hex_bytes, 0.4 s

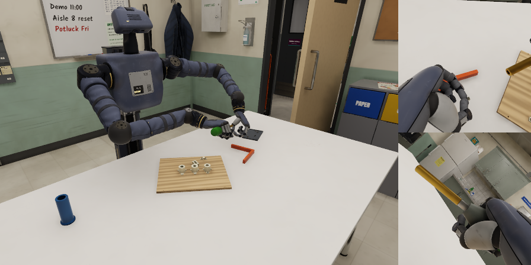R 133 472 965, 50 78 -37, 81 -58 -11, 0, tips 36 63 103, 20 35 72, 5 33 72, -9 28 69, -21 28 67. L 186 530 1139, -51 78 -37, -78 -23 58, 0, tips 18 -41 106, 19 -53 108, 7 -44 66, -10 -42 59, -22 -41 53. Camera 624, 0 41 91, 100 0 0

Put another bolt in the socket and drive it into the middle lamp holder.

9B37AD87D7FA63C76EFFF8008008008008008008008008008008008008008008008048027FD800800800FEC800800800800800800800800800800800800800800800
